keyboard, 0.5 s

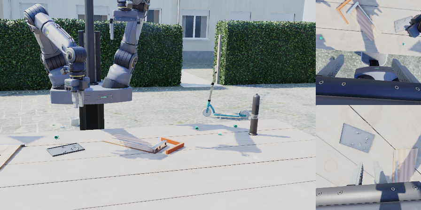R -351 328 1345, 0 100 0, 49 0 87, 23. L -155 29 1490, 0 100 1, -97 0 -24, 110. Base. Camera 538, 0 23 97, 100 -2 0

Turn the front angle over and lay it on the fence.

R> a10 f6 s6 e2 z11 L> a3 f10 s3 k1 j4
